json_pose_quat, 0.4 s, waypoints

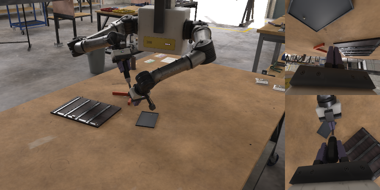R 486 -57 242, 41 48 -77, 77 -64 0, 27. L 560 31 103, -34 -41 -85, 77 -64 0, 2. Base. Camera 1660 472 705, -85 -31 -43, -35 94 2
{"right": {"position": [0.486, -0.057, 0.242], "rotation": [0.142, -0.854, -0.398, -0.304], "gripper": 0.027}, "left": {"position": [0.560, 0.031, 0.103], "rotation": [0.118, 0.871, 0.406, -0.251], "gripper": 0.002}, "base": [0.000, 0.000, 0.000]}

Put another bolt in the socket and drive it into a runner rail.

{"right": {"position": [0.486, -0.057, 0.241], "rotation": [0.142, -0.854, -0.397, -0.306], "gripper": 0.000}, "left": {"position": [0.560, 0.031, 0.106], "rotation": [0.105, 0.877, 0.409, -0.229], "gripper": 0.000}}
